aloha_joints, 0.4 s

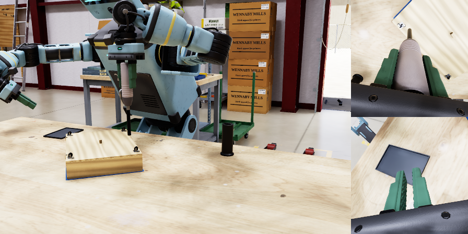R joints 119 30 -101 64 141 -101 76, 507 -165 902, -65 42 -63, 62 77 -13, 11. L joints 128 61 -77 100 96 -109 39, 497 371 1027, 2 3 -100, -1 -100 -3, 33. Torso joints 367. Base. Camera 1254 1146 1168, -77 -60 -22, -61 79 -1
[2.232, 1.073, -1.337, 1.748, 1.675, -1.911, 0.685, 0.30, 2.078, 0.531, -1.761, 1.121, 2.460, -1.762, 1.326, 0.10, 0.367, 0.000, 0.000, 0.000]

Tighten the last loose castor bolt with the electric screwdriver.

[2.225, 1.086, -1.375, 1.730, 1.644, -1.887, 0.643, 0.01, 2.073, 0.531, -1.754, 1.120, 2.453, -1.764, 1.328, 0.10, 0.365, 0.000, 0.000, 0.000]
